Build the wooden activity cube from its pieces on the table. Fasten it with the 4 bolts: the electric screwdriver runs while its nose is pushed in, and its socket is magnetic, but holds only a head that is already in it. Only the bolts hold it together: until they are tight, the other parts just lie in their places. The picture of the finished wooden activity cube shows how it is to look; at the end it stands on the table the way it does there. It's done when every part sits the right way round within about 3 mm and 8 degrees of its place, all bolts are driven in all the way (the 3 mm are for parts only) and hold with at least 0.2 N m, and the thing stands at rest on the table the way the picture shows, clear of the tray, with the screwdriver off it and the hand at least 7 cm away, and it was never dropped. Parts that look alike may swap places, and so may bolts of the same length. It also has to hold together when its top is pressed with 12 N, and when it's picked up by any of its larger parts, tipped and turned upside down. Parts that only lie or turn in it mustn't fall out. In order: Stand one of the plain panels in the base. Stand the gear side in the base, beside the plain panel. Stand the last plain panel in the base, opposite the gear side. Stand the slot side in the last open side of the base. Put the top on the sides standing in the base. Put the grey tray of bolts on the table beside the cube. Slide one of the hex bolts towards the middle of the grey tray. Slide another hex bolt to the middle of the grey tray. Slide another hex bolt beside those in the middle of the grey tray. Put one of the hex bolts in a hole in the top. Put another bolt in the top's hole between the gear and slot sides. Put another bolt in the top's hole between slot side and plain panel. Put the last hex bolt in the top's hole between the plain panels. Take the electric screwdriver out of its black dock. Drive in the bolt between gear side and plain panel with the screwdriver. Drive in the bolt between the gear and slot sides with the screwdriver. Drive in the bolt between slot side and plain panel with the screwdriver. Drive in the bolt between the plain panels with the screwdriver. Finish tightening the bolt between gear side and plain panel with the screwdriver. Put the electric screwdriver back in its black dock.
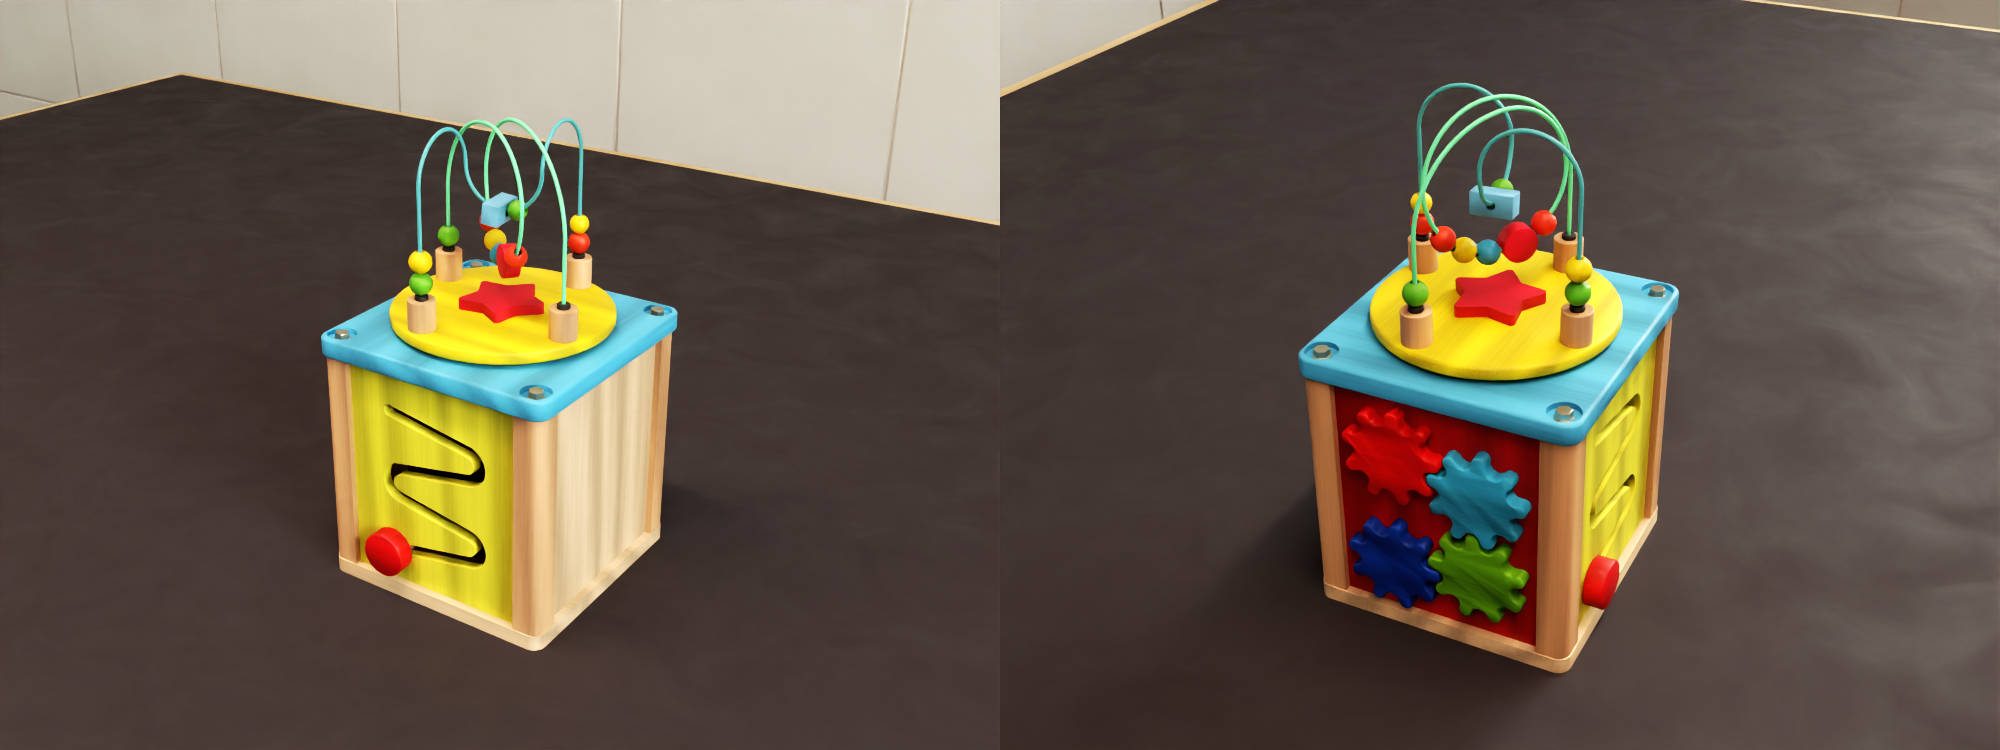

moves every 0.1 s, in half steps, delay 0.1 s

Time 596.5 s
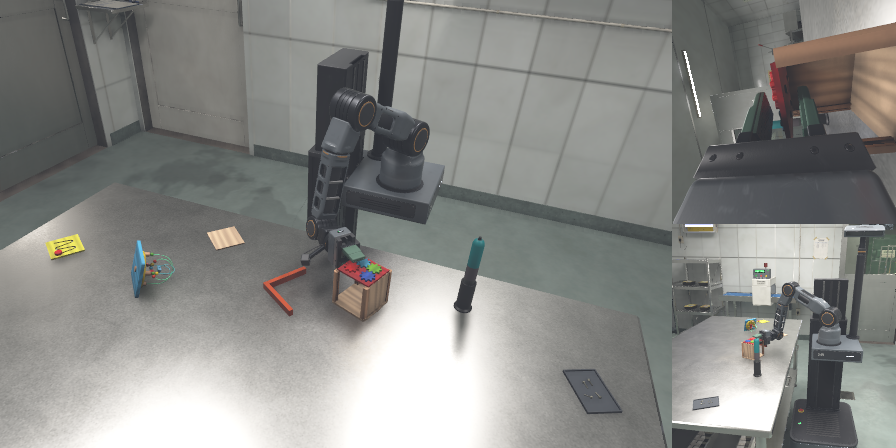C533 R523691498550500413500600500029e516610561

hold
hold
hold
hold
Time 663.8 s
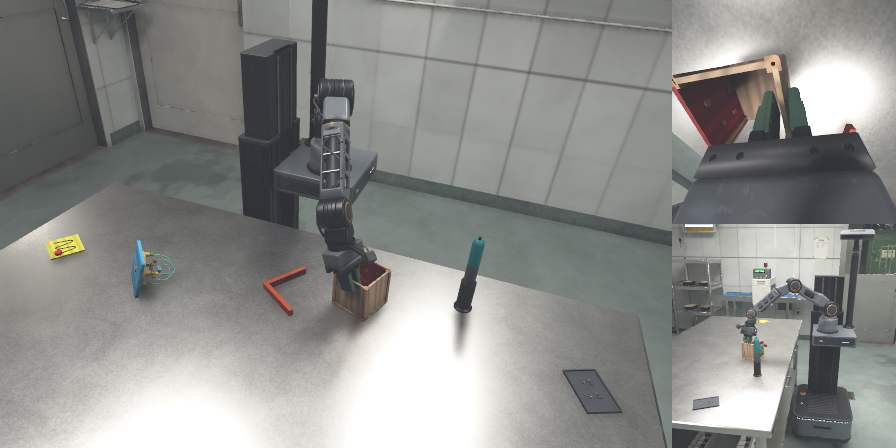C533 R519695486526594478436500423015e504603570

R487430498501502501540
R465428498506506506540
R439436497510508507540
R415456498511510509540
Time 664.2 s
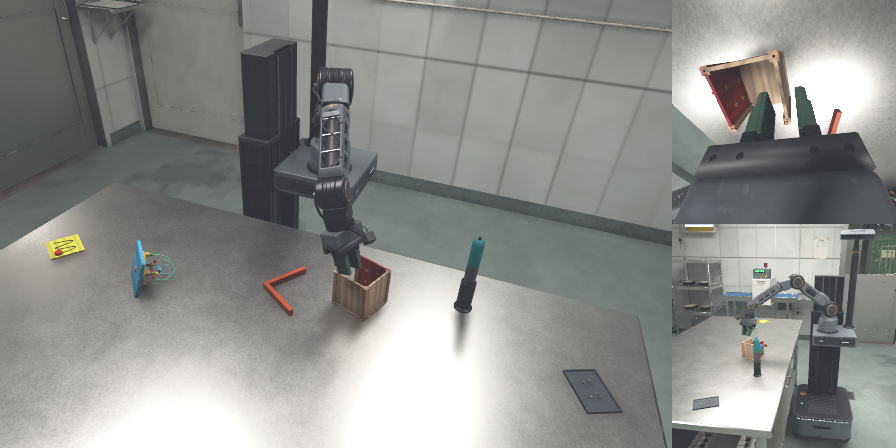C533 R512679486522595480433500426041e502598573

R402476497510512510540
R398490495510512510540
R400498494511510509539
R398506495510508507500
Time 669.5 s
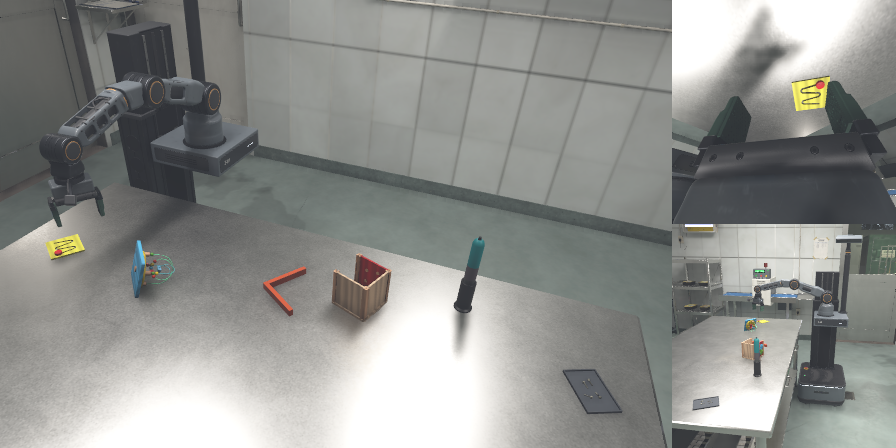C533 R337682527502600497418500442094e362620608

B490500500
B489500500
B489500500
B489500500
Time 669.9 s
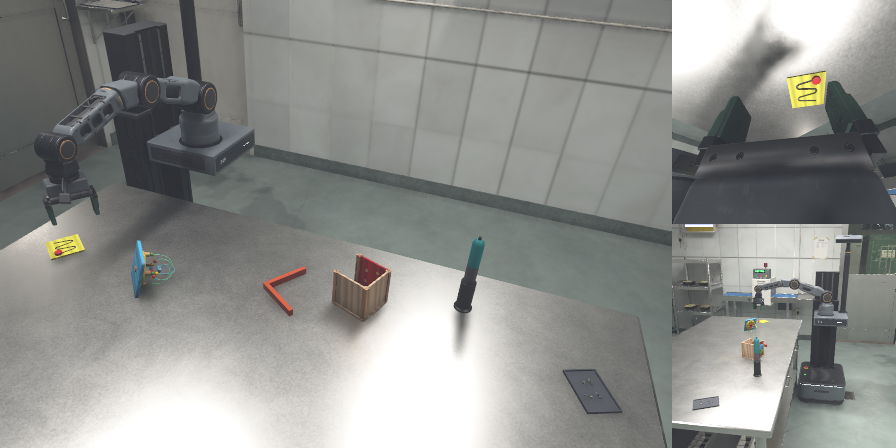C533 R332682529502600497418500442094e358620610

B489500500
B489500500
B489500500
B489500500
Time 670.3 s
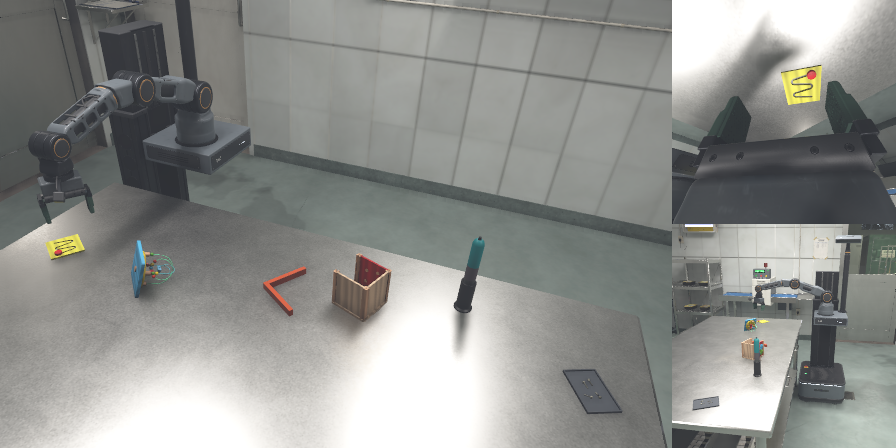C533 R328682530502600497418500442094e353620611

B489500500
B490500500
B490500500
B491500499
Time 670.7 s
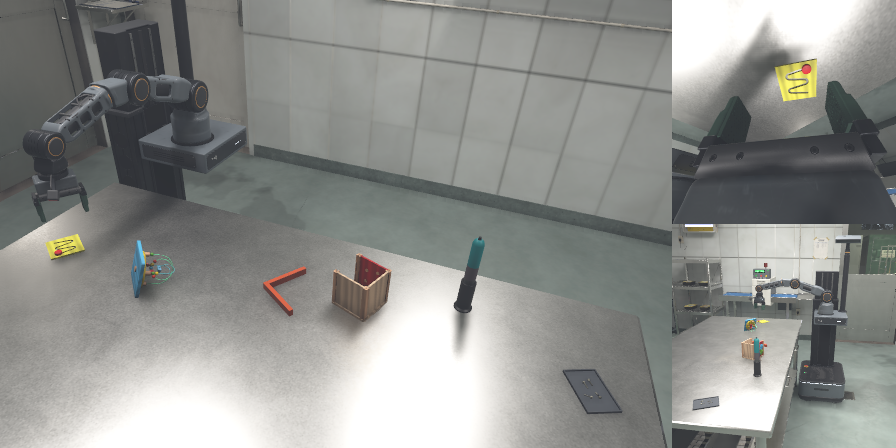C533 R324682532502600497418500442094e349620613

B491500499
B492500500
B493500500
B494500500
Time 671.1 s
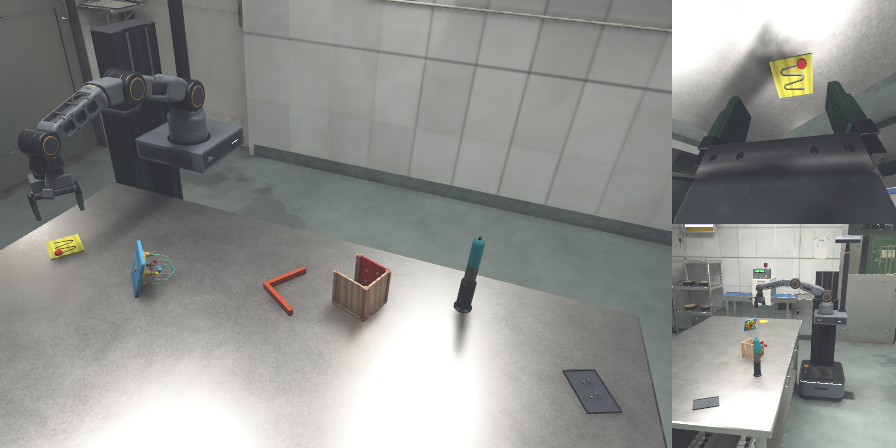C533 R321682533502600497418500442094e346620614

B494500500
B495500500
B496500500
B497500500
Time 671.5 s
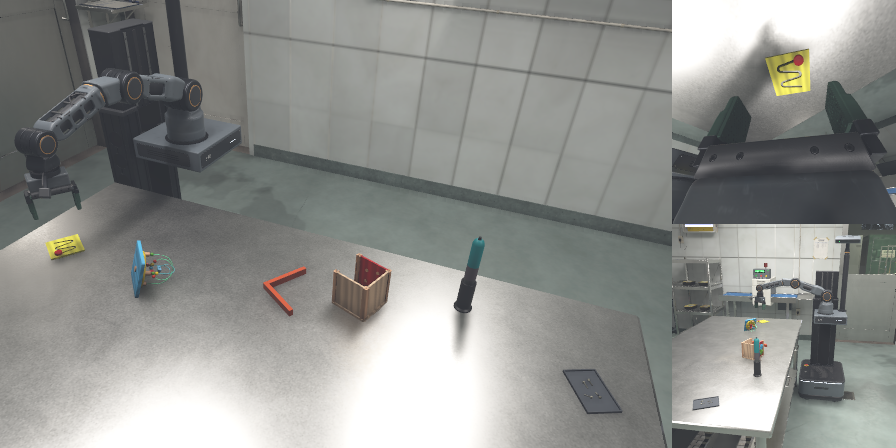C533 R319682534502600497418500442094e344620615

B498500500
hold
hold
hold
hold
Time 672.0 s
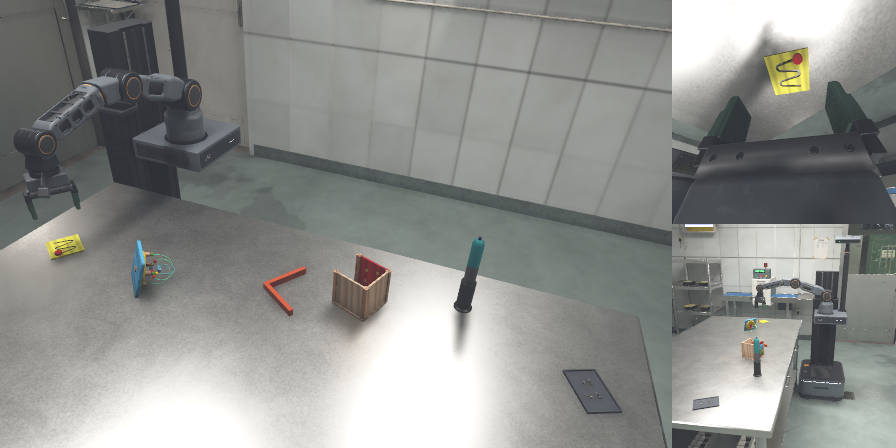C533 R318682534502600497418500442094e343620615

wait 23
B500500501
R503500500 B500500502
hold
hold
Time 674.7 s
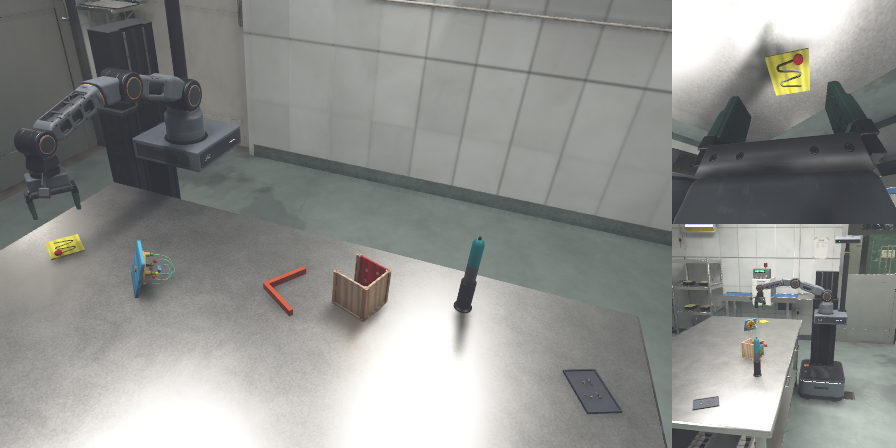C533 R319682534502600497418500442094e344620615

hold
hold
R497500500
hold
hold
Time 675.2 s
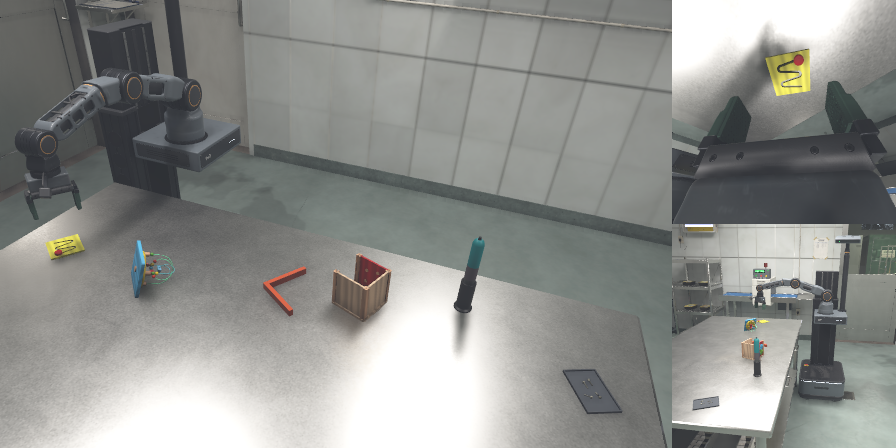C533 R319682534502600497418500442094e344620615

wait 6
B499500500
hold
hold
hold
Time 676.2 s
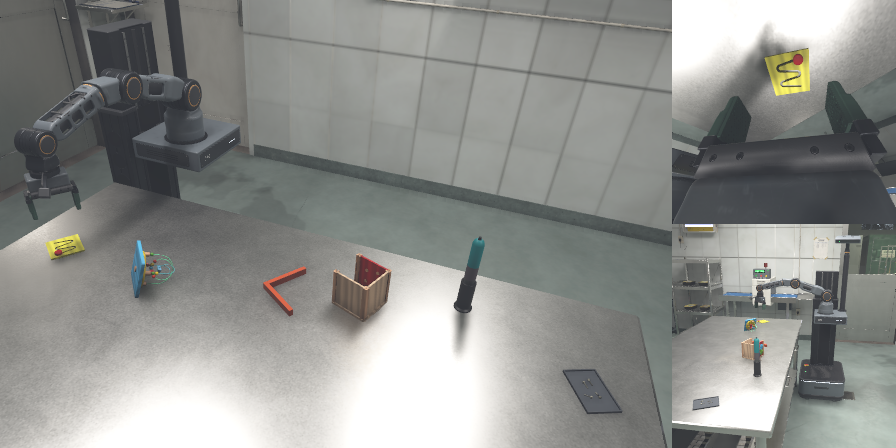C533 R318682534502600497418500442094e343620615

hold
hold
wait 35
R499508501
R496530501
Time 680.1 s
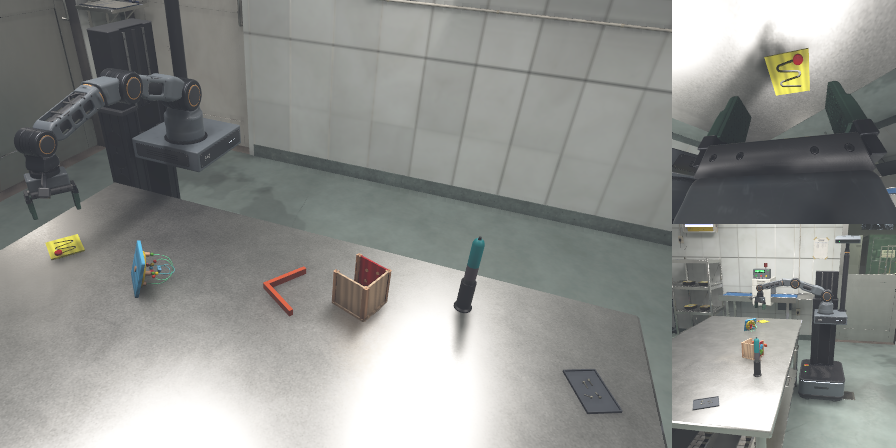C533 R318683534502600497418500442094e343620615

R494554503
R494576503
R494578503
R494564503
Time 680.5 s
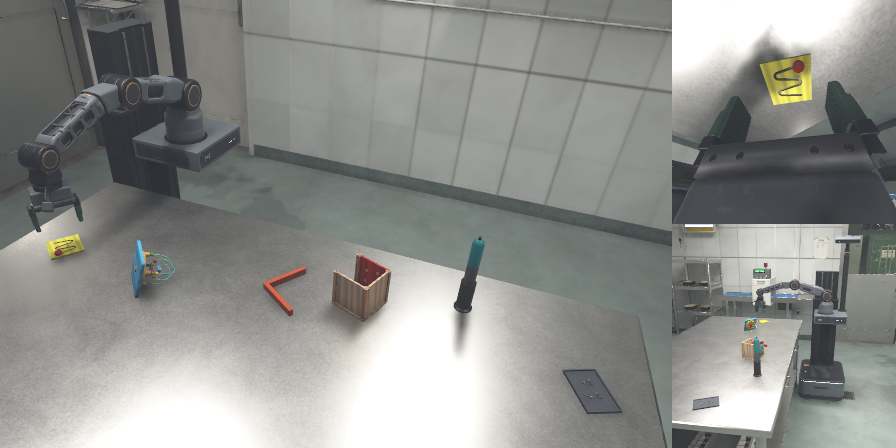C533 R317698535502600498418500442094e342625613

R496540501
hold
R500504500
hold
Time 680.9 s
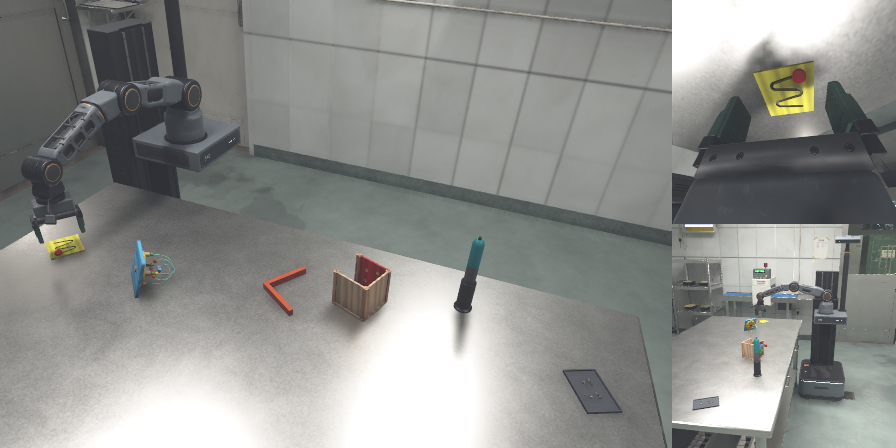C533 R317702535502600497418500442094e342628613

hold
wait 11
R497504503
R494522508
R490538515
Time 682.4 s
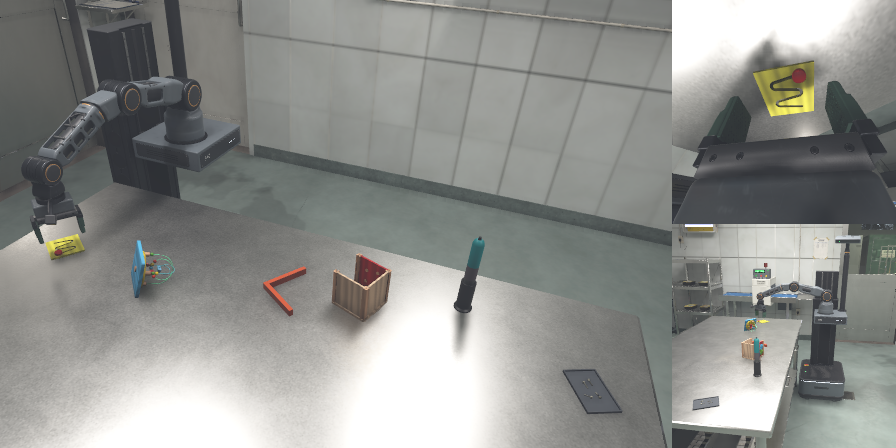C533 R316704535502600497418500442094e341628613

R488548520
R488548520
R493540513
R494530506499498501500
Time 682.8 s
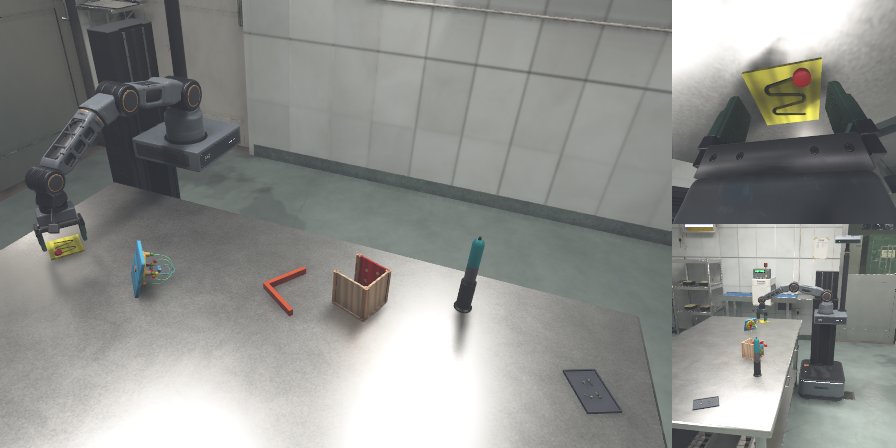C533 R314713539502600498418500442094e340630613

R497524503
R500522503500500500500
hold
hold
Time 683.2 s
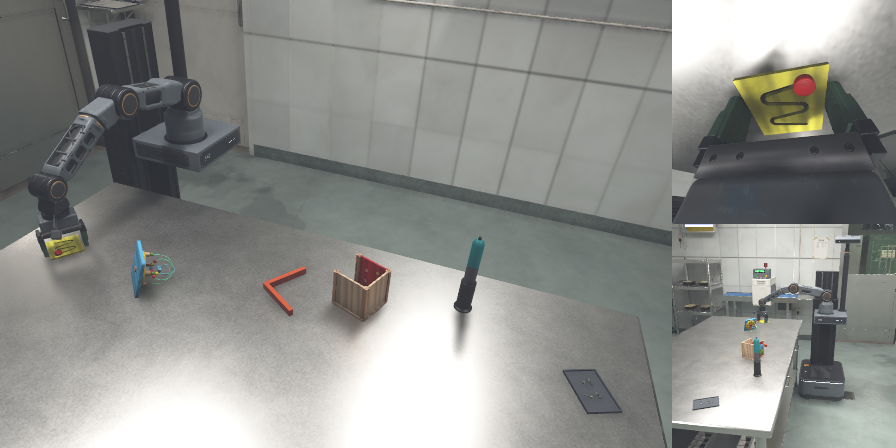C533 R314718539502600497419500442094e339632613

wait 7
R500500500500500500460
R500500500500500500460
R500500500500500500460
hold
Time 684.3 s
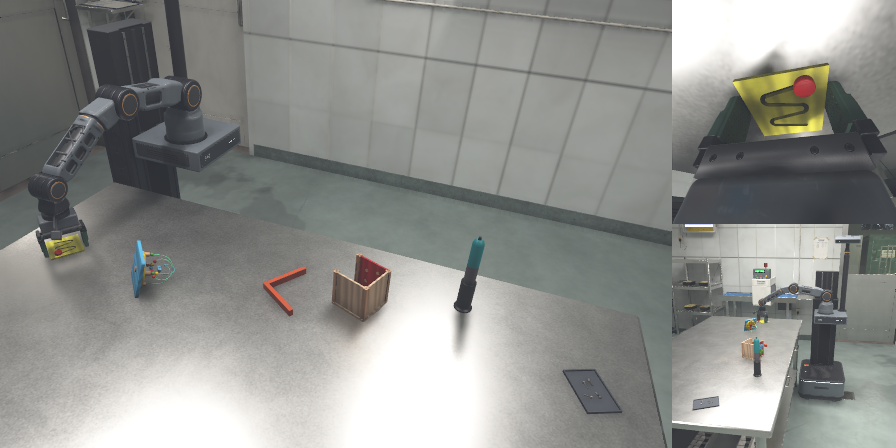C533 R314718539501600497419499442088e339632613

R500500500500500500490
R500500500500500500490
R500500500500500500490
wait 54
R500496500
R501476499
R501454499
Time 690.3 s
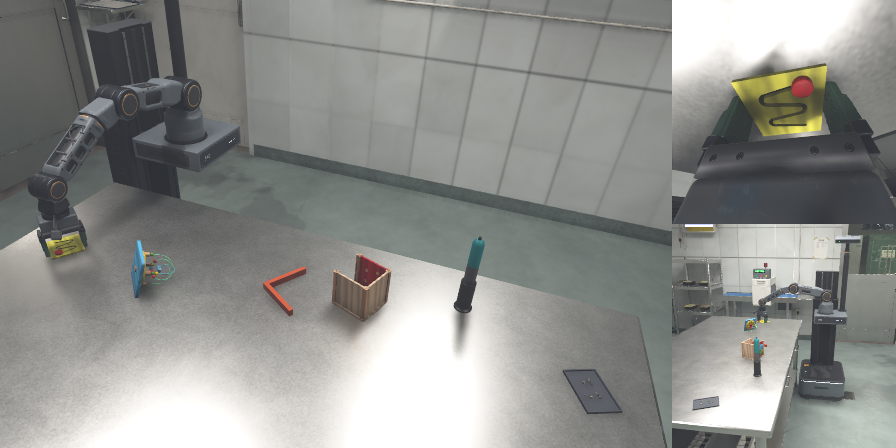C533 R314714539501600497419499442087e339631613

R501438499
R508432500500498500500
R534428501500496500500
R561430503500492500500
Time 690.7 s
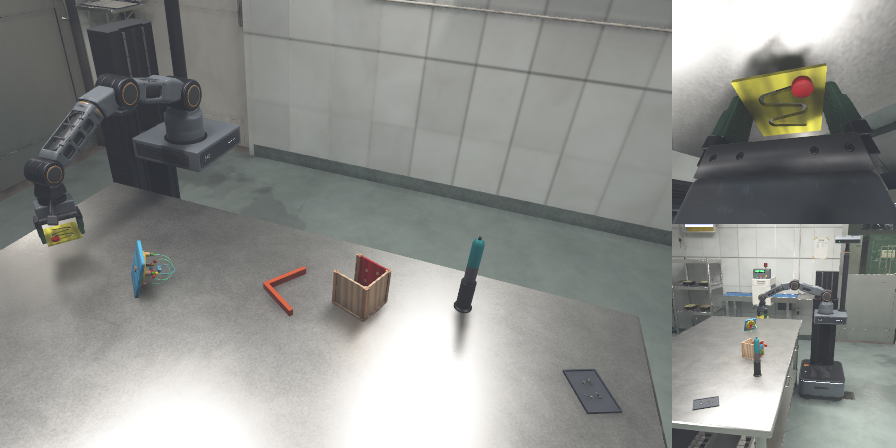C533 R318700539501600496420499440087e342621615

R582440504503490500500
R592452506503490500500
R600460506501492501500
R605466508501492501500
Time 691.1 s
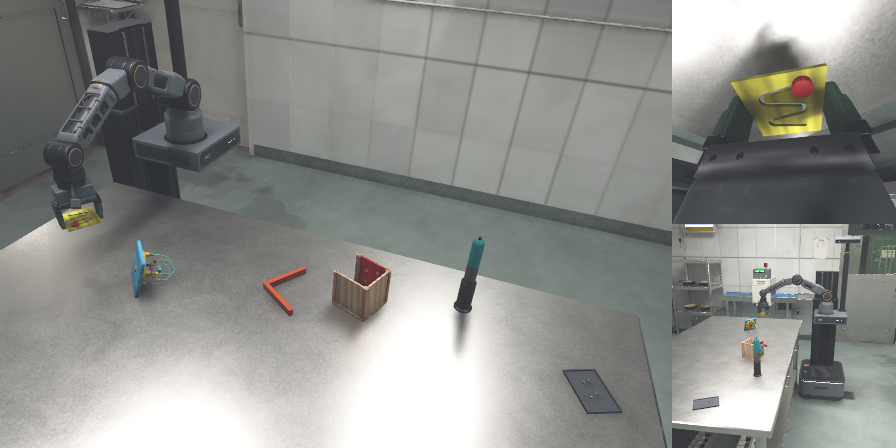C533 R338690540501600497424499435087e351609618

R604472511503492500500
R603478512501492499500
R603482512500492500500
R603484509500492500500
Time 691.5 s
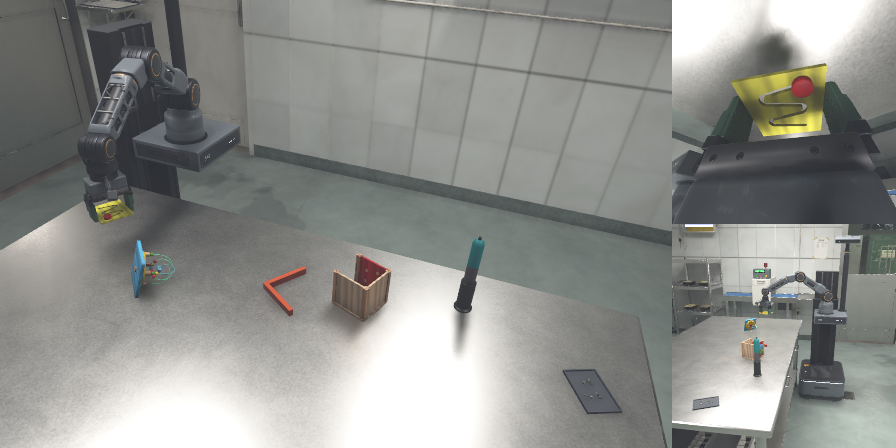C533 R358686542501600498428499431087e362602621

R602486508501492499500
R599488508501492499500
R597492509501490501500
R590494510501490501500
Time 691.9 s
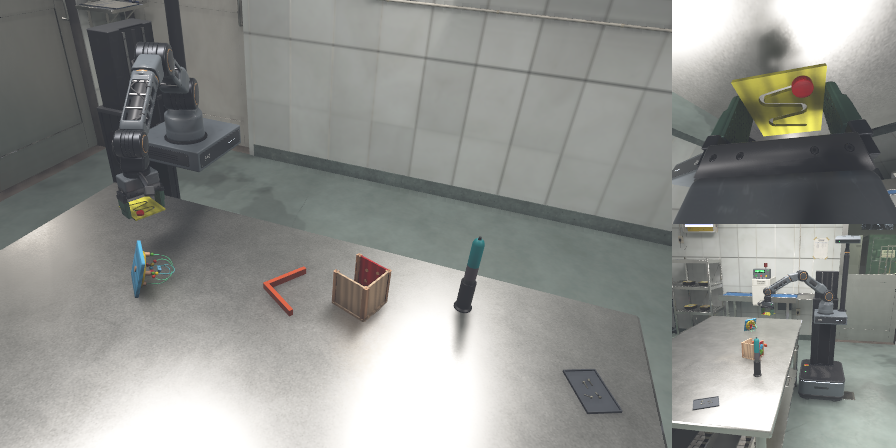C533 R379683544500600499432499426087e372601622

R572494509500492500500
R549496502500494500500
R525498501
hold
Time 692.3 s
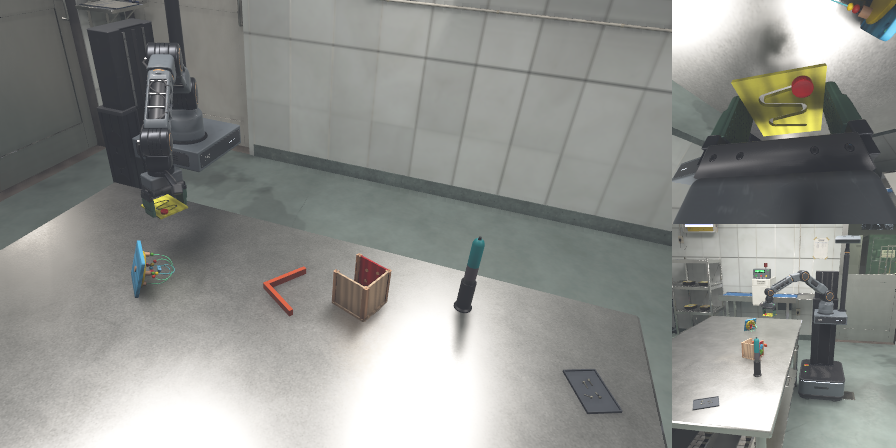C533 R390683545500600499436499423087e377601622

hold
hold
hold
B502500500
B507500500
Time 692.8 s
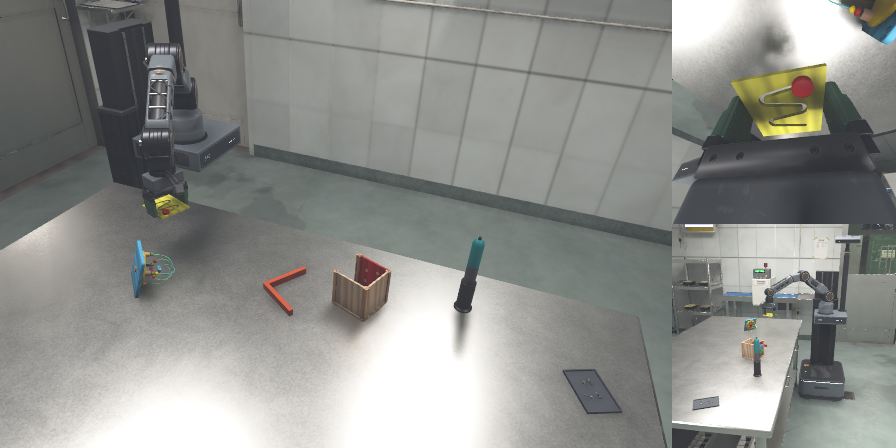C533 R390683545500600499436499423087e377601622

B515500500
B523500500
B530500500
B537500500
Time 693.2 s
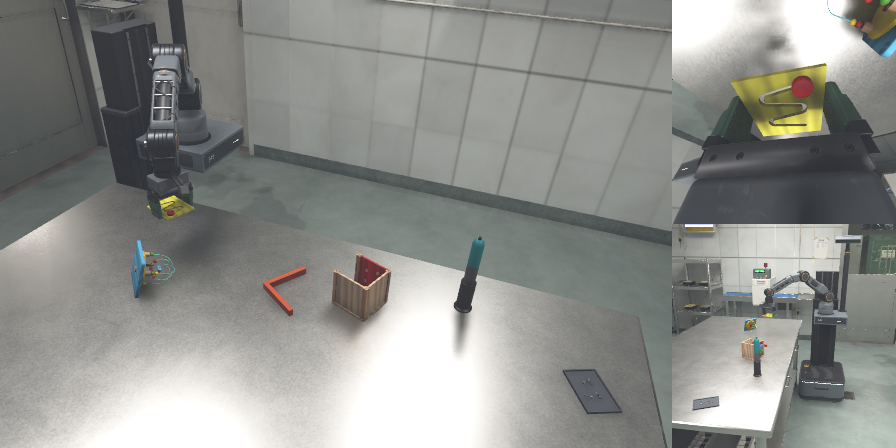C533 R399683542500600499436499423087e385601619

B543500500
B549500501
B555500501
B560500500
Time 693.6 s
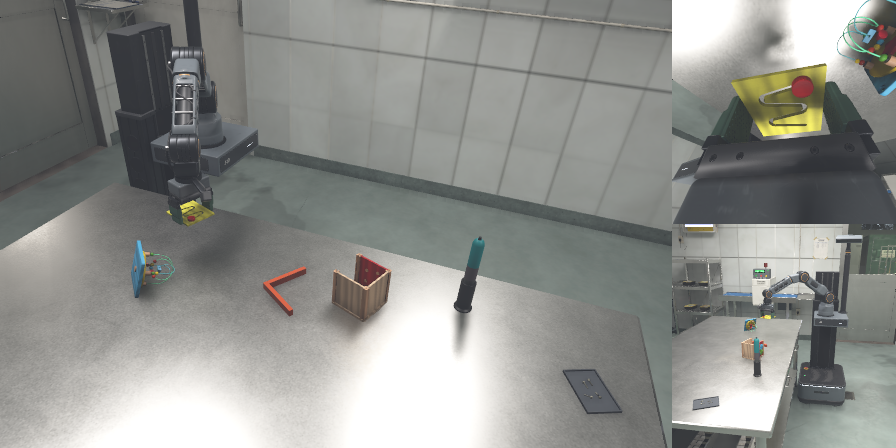C533 R415683536500600499436499423087e404601612

B565500500
B568500500
B571500501
B573500500
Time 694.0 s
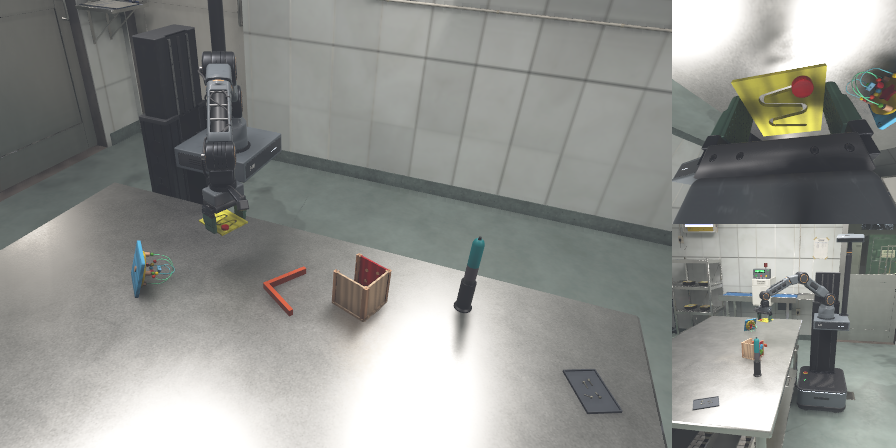C533 R445683525500600499436499423087e431601603

B574500500
B574500500
B573500501
B572500501
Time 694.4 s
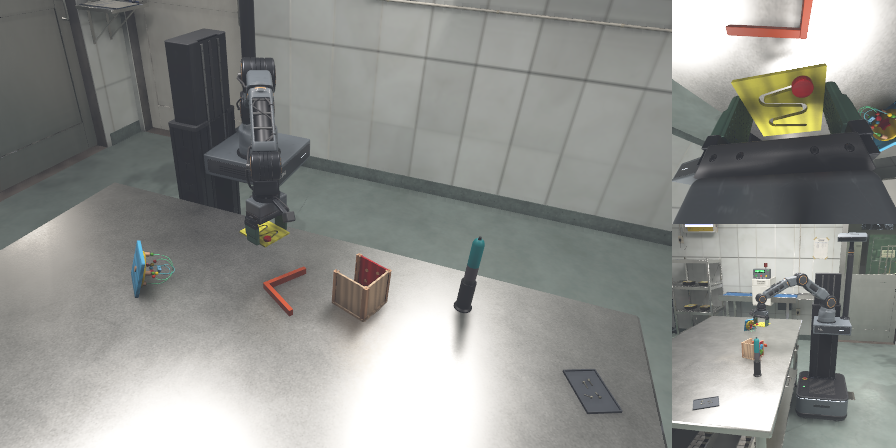C533 R470683516500600499436499423087e461601592

B570500501
B568500500
B564500500
B559500500
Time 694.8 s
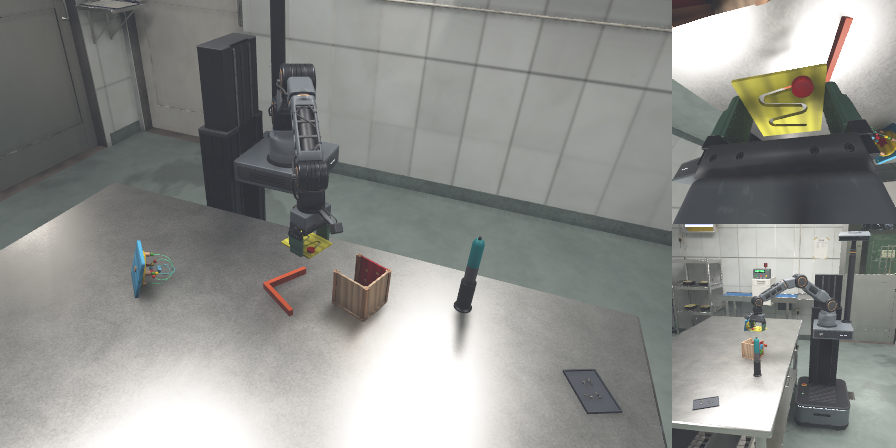C533 R502683504500600499436499423087e488601582

B554500500
B549500500
B543500500
B536500500
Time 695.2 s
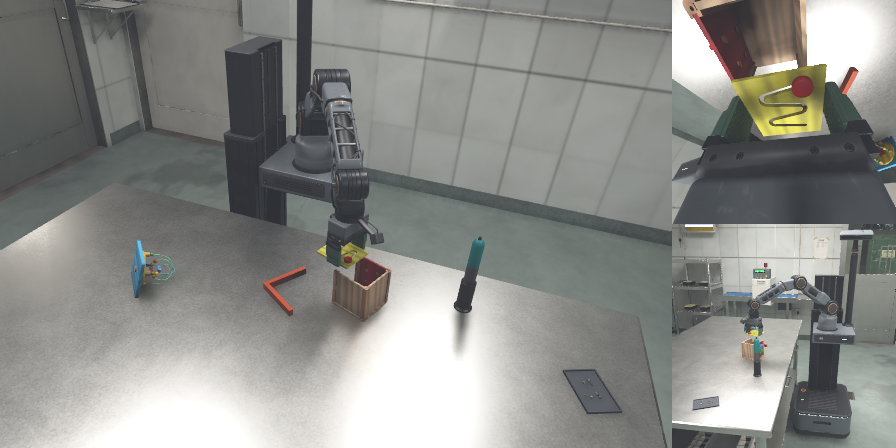C533 R519683498500600499436499423087e507601575

B529500500
B522500500
B515500500
hold
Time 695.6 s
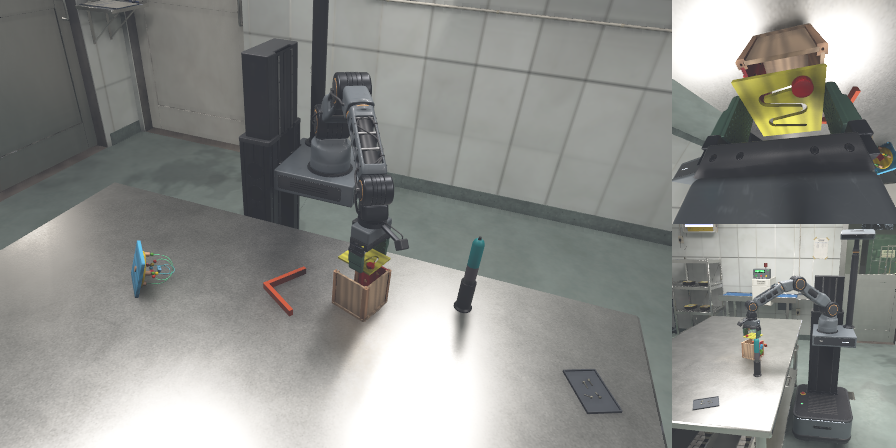C533 R531683494500600499436499423087e517601571

hold
hold
hold
hold
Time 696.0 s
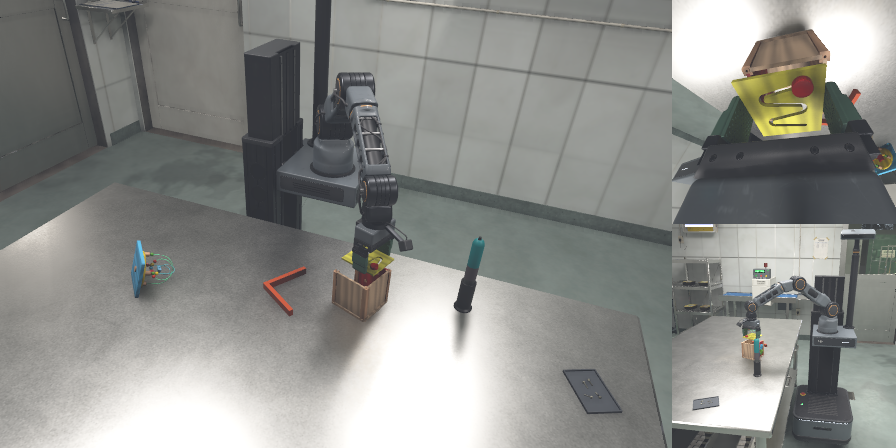C533 R531683494500600499436499423087e517601571

hold
hold
hold
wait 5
R493500501
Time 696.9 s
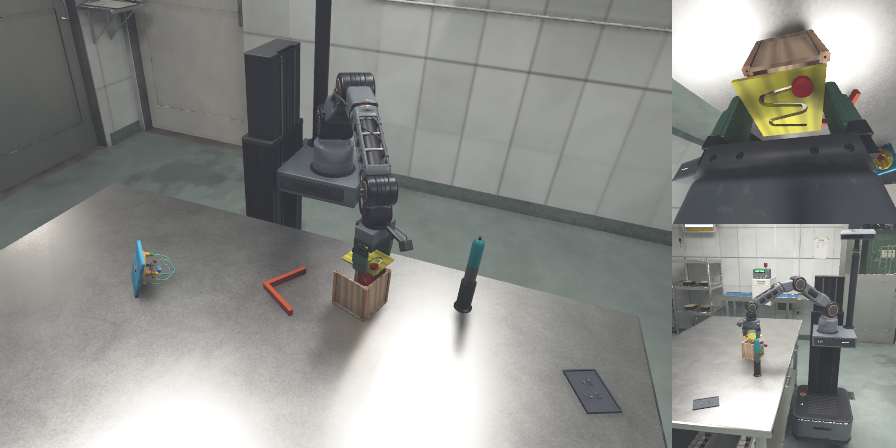C533 R531683494500600499436499423087e517601571

R483500502
R484512501
R494528500
R500538500
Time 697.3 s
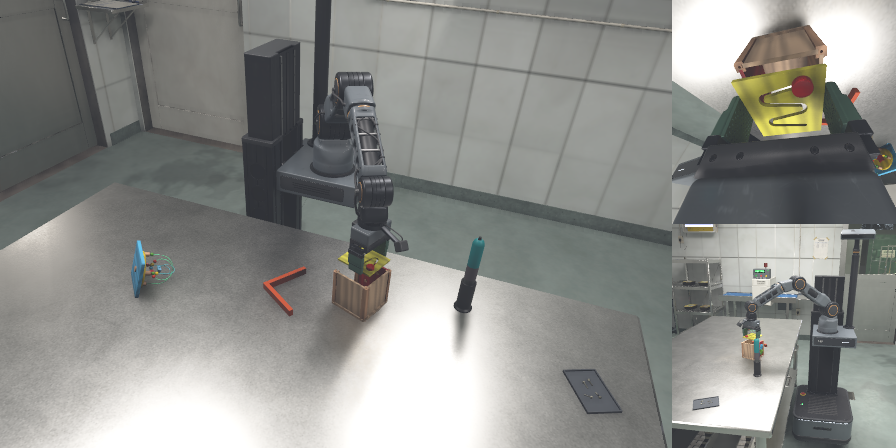C533 R528687494500600499436499423087e516601571

R500534500
R499520501
hold
hold
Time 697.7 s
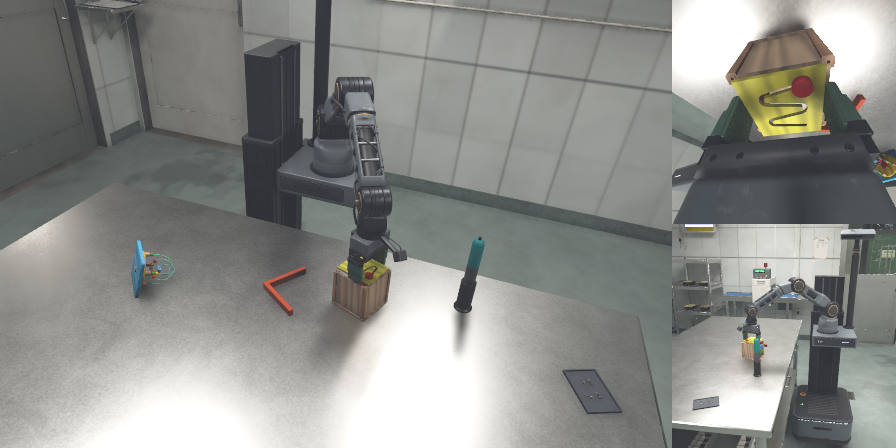C533 R528690494500600499436499423087e516603569

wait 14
R500502500
R500504500
R500506500
R500506500
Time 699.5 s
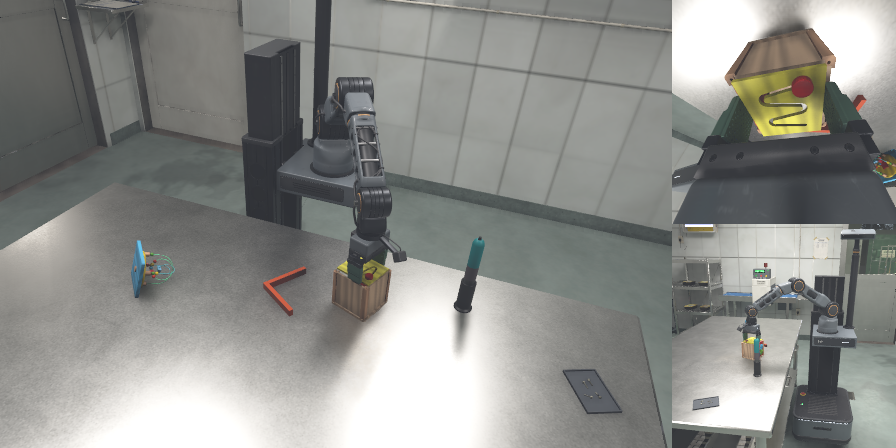C533 R528691494500600499436499423087e516604569

hold
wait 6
R500500500500500500514
hold
hold
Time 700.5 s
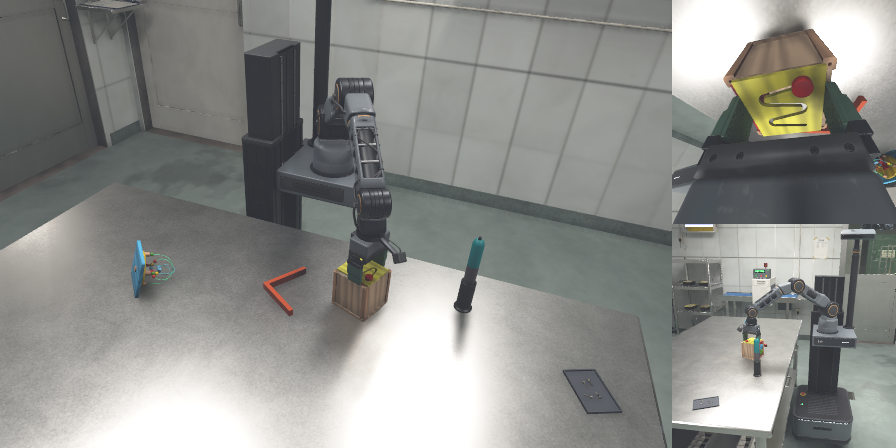C533 R528691494500600499436499423087e516604569

hold
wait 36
R500500500500500500460
R500484500500500500460
R499460501500500500460
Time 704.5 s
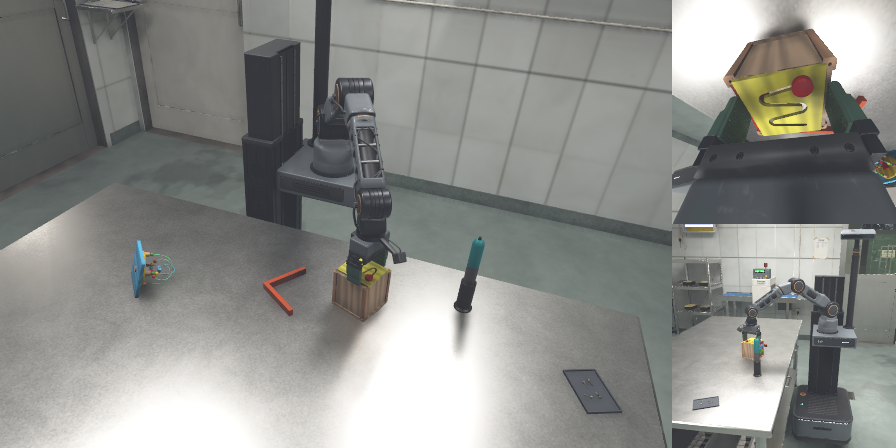C533 R528691494500600499436499423094e516603569

R497442503500504494500
R496438507500512486500
R496448510499518479460
R498464513496522473460
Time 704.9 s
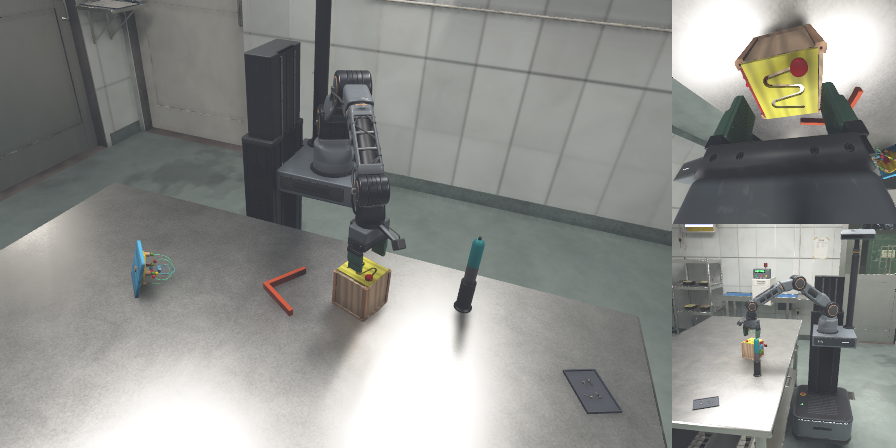C533 R528680495507600499432504427073e513597574

R497478514498524469460
R494484514498524469465
R493488515498526469500
R491492517498526469500
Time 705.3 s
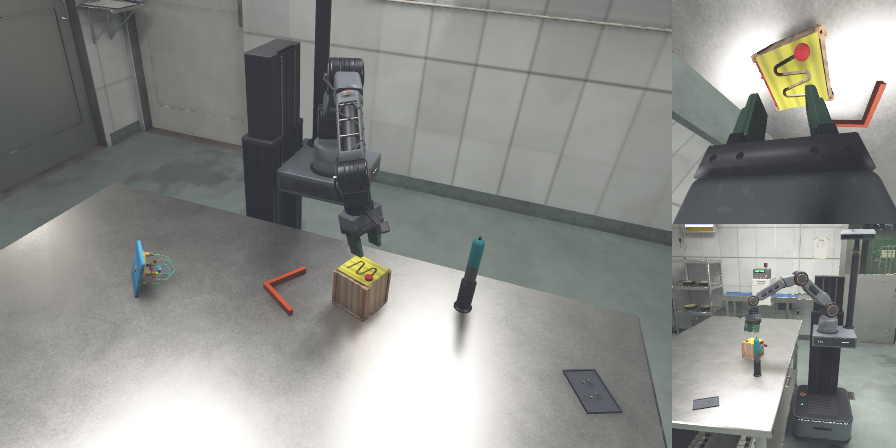C533 R527675498527596494423518439040e508591578

R490494518498524469500
R490496518498524469500
R490498518499524470500
R488500520498524472500
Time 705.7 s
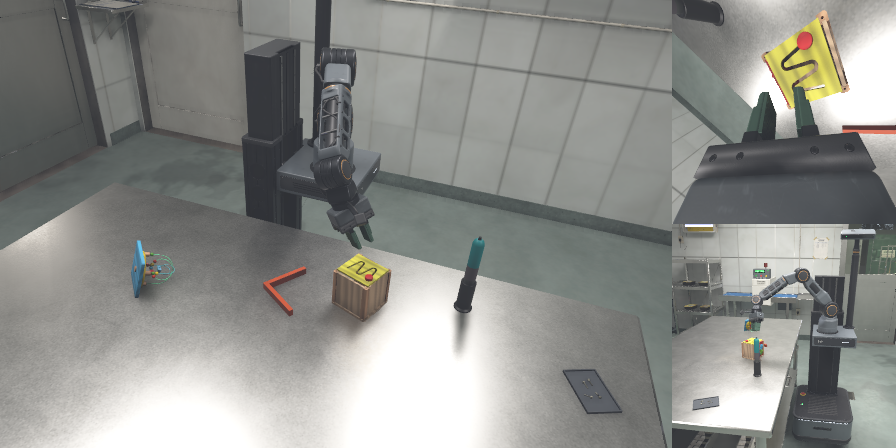C533 R524674502548586484419538456025e503587582

R487502521496526470500
R488504522498526469500
R488504520498524469500
R487506518498524469500
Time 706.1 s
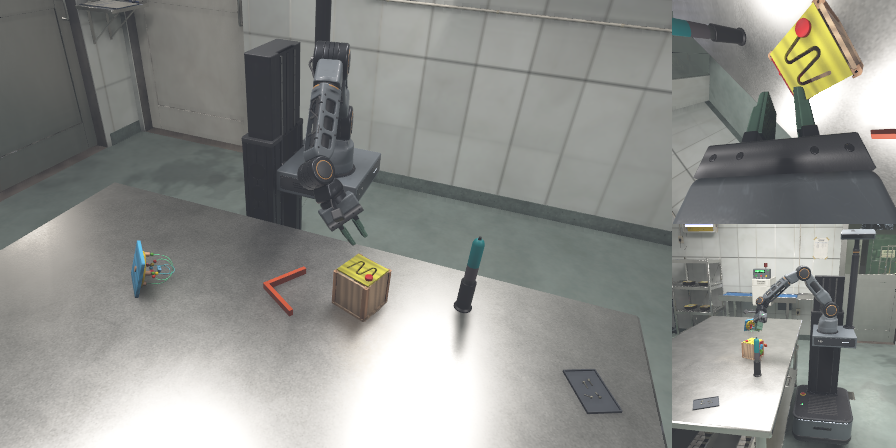C533 R522675506561575474421553468025e499585586

R487508518498526469500
R487508518498526469500
R488510517496524470500
R487510515496524470500
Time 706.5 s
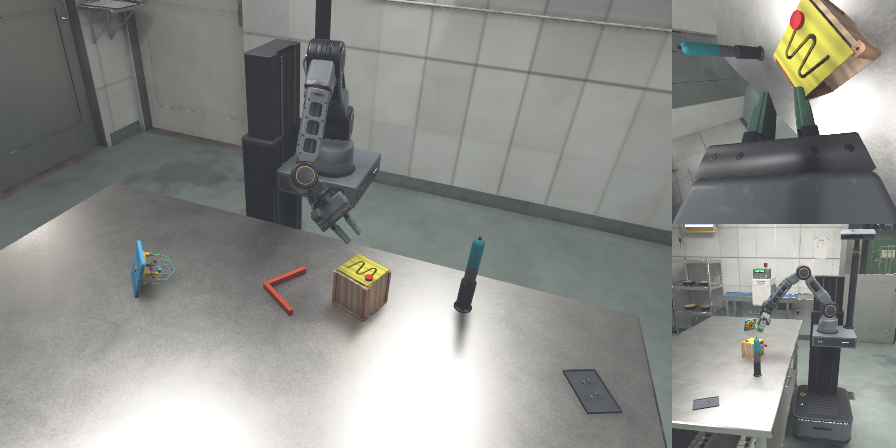C533 R519676510570559460430569481025e496585587

R488512514498524469500
R488512514498526469500
R488514511498526469500
R487516510498524469500
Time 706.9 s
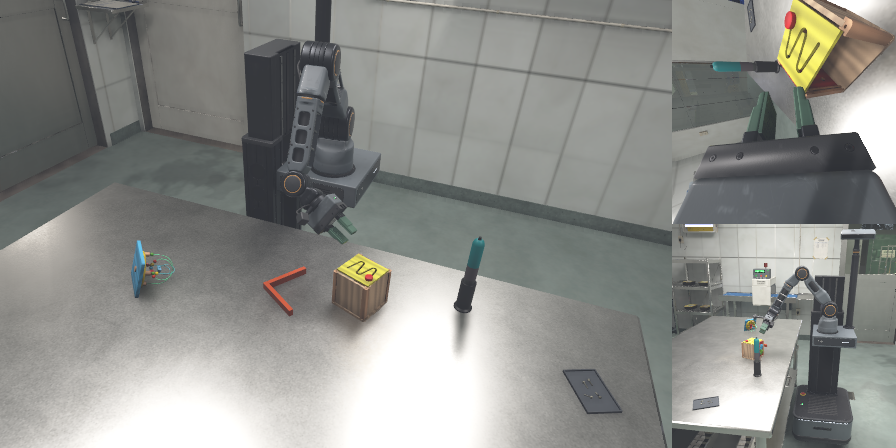C533 R517679513573542446445583491025e492587585

R487516507496524470500
R489516505496524470500
R493516504498526469500
R496518499498526469500
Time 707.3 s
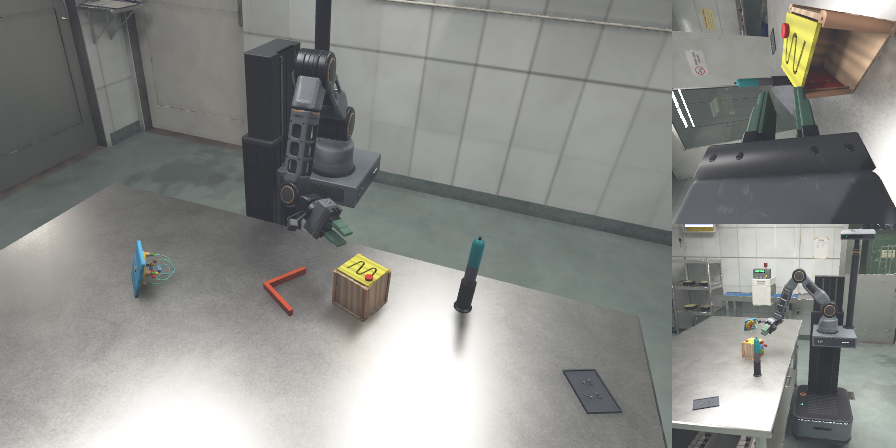C533 R514683515568523431467594498025e489593579

R497518497498524472500
R497518494496524470500
R502520487498524469500
R506524480499524470500
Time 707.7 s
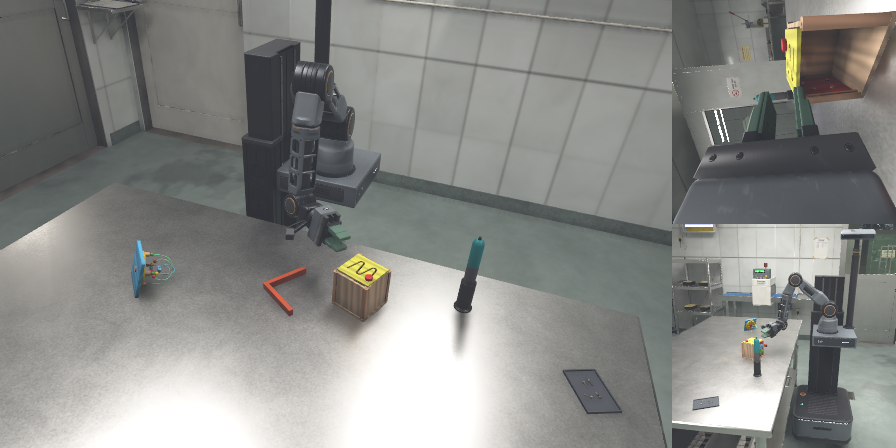C533 R514686514559509420485599500025e490600572

R512524472498520477500
R518522464499512487500
R523514458500504494500
R525506457
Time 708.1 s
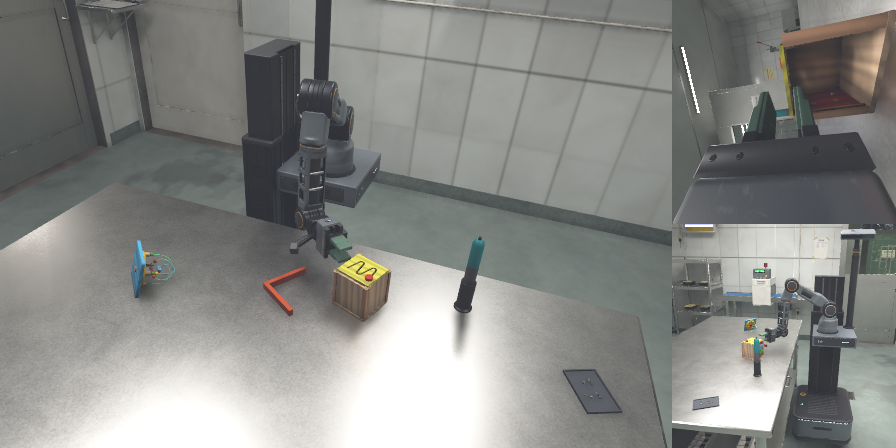C533 R517691506551500414500600500025e495608566

R523502461
R520500466
R512502478
hold
